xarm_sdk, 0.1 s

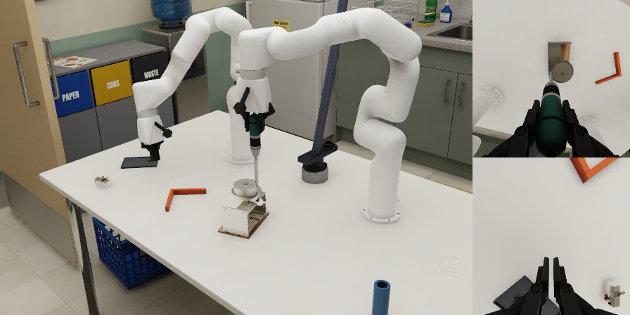R 390 -479 91, 8 23 -97, 98 16 12, 6. L 366 58 347, 0 0 -100, 35 -94 0, 33. Camera 1446 1161 953, -61 -67 -42, -73 69 -5
right.set_servo_cartesian([389.9, -478.8, 91.1, 173.0, -12.5, 100.8])
right.set_gripper_position(59)
left.set_servo_cartesian([366.2, 57.6, 346.8, -180.0, 0.0, 20.5])
left.set_gripper_position(316)

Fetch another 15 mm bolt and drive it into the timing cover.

right.set_servo_cartesian([388.6, -531.3, 83.4, 174.3, -3.1, 101.9])
right.set_gripper_position(77)
left.set_servo_cartesian([366.2, 57.7, 348.0, -180.0, 0.1, 20.5])
left.set_gripper_position(0)
